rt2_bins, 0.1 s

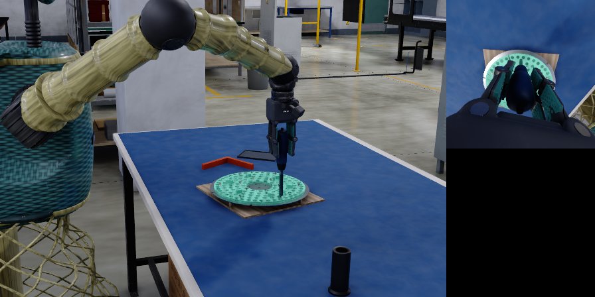R 748 -179 183, 3 4 -100, -99 -15 -3, 34. Base. Camera 370 -1765 646, 12 95 -27, 99 -13 0

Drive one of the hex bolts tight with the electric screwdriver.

0 129 129 128 127 130 128 200 128 128 128
